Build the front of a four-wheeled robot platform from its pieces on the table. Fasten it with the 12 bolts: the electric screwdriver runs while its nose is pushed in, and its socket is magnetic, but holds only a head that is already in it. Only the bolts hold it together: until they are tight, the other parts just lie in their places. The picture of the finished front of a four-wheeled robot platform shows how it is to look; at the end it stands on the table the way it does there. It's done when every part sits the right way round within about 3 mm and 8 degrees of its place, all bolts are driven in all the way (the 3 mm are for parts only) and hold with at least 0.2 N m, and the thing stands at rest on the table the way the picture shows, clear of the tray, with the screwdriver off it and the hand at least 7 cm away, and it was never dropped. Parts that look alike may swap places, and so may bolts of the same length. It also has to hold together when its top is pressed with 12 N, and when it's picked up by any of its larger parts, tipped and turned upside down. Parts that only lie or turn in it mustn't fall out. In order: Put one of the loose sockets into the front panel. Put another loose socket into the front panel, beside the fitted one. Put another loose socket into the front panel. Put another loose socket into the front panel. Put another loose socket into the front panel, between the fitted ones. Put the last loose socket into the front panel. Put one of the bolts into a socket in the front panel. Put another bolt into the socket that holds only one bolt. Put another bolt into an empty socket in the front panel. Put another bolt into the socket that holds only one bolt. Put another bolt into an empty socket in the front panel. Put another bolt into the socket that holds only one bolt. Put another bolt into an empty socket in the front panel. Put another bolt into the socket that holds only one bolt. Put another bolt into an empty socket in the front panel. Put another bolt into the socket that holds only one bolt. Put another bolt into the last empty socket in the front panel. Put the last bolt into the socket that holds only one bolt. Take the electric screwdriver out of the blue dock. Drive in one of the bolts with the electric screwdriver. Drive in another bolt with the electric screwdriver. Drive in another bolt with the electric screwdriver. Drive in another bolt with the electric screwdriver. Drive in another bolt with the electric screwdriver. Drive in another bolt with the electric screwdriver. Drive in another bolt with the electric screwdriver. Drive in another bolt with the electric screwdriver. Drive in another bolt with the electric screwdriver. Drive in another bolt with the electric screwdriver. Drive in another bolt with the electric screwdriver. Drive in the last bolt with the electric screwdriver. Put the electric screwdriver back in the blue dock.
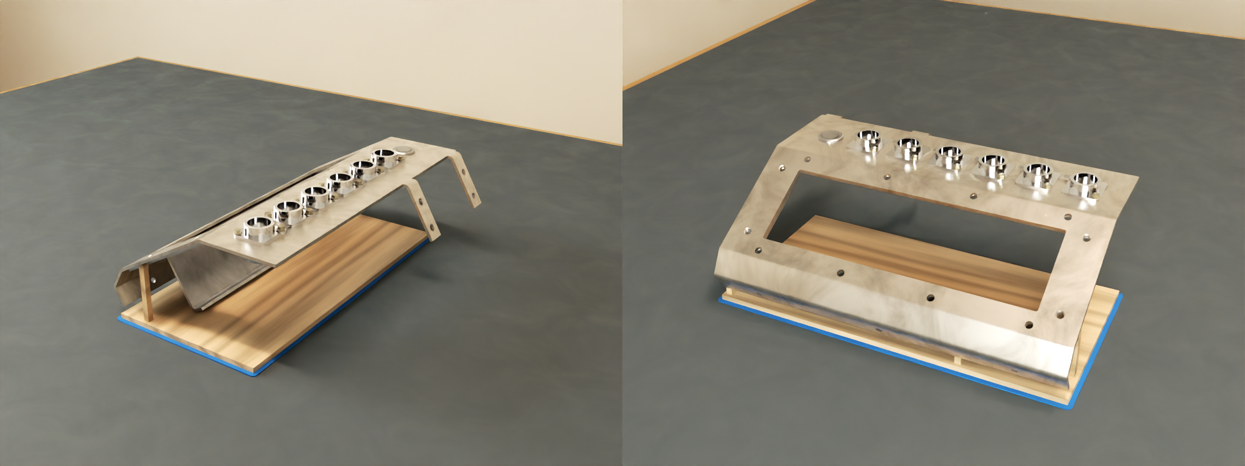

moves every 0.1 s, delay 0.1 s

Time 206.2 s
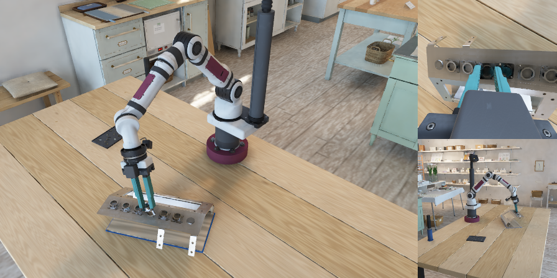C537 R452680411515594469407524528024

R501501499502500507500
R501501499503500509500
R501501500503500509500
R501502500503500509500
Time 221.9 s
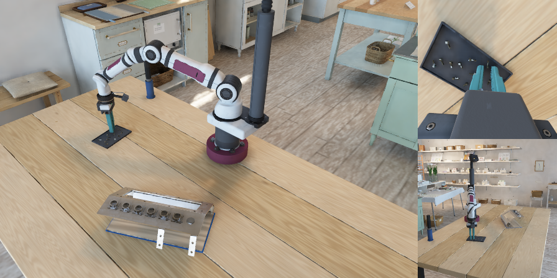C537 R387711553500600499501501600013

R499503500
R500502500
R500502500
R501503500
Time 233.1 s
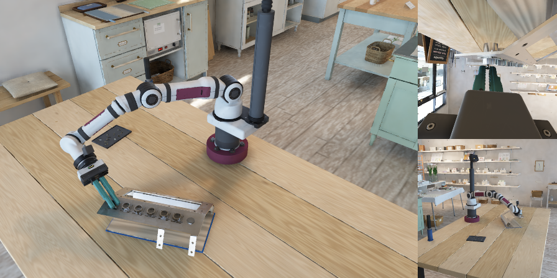C537 R429681414563541434574495567006

R500502500
R500502500
R500502500
hold
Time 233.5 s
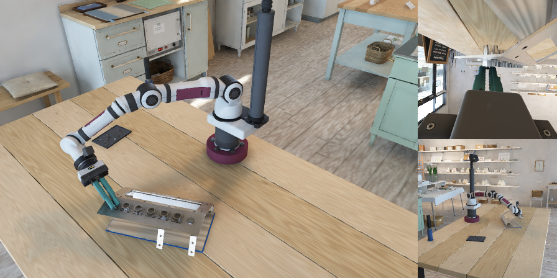C537 R429682414563541434574495567006

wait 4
R500500500500500500504
hold
hold
hold
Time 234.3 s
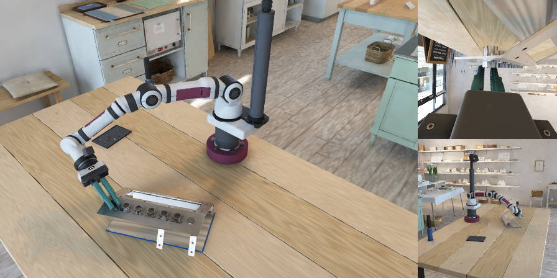C537 R429682414563541434574495567010

hold
hold
hold
hold
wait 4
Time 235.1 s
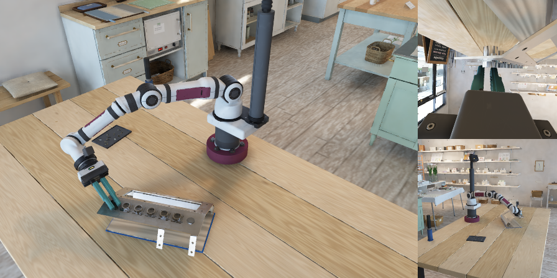C537 R429682414563541434574495567010

hold
hold
hold
hold
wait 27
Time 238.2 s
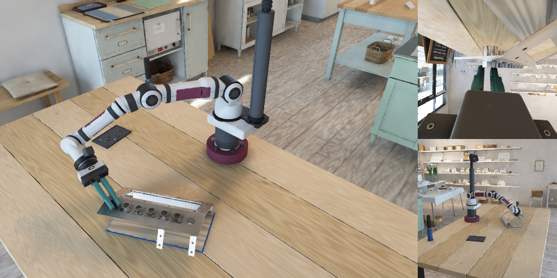C537 R429682414563541434574495567010

hold
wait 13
R500499500
R497492505
R493485512501500500500
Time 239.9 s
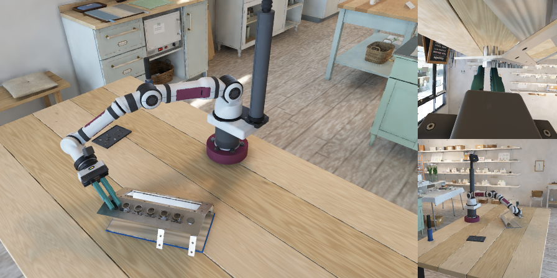C537 R429682414563541434574495567010

R488484527503502501500
R485489541506504502500
R482496550509506503500
R480501553512507504500
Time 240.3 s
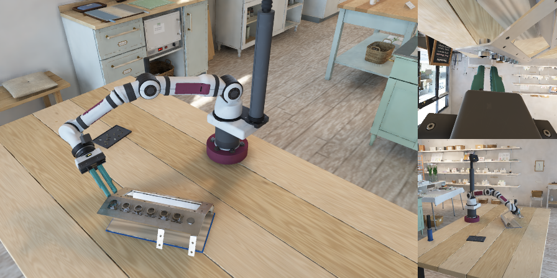C537 R423676426559546433577493563010

R479504554515508504500
R479506553516509505500
R481508553516509505500
R482509554516510505500
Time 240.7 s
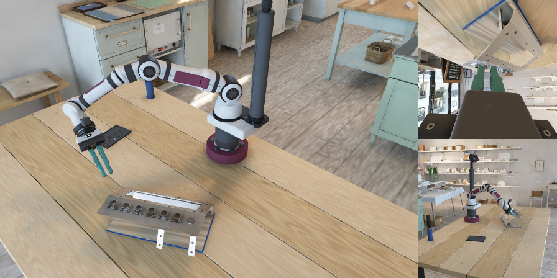C537 R414678448546562437585488550010

R481509555516510505500
R480508556516509505500
R481507556516509505500
R482507555516510505500
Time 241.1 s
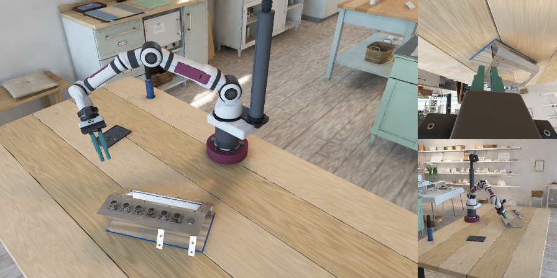C537 R406681471533577446592484535010

R483508556516510505500
R483509558516510505500
R482511559516509505500
R481513558516509506500
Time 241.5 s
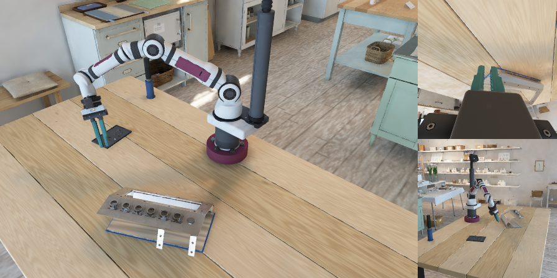C537 R399685494521589459597485518010

R481514556516510506500
R481514555516510506500
R481516554517510505500
R482517553516510505500
